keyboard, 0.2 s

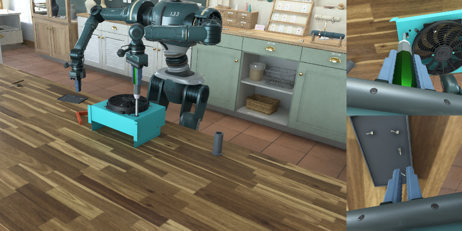R -527 713 2067, 0 100 0, 25 0 97, 10. L -133 469 1504, 1 100 0, -55 0 84, 27. Base. Camera 770, 2 38 92, 100 -5 0

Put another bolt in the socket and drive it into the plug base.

L> f1 x27
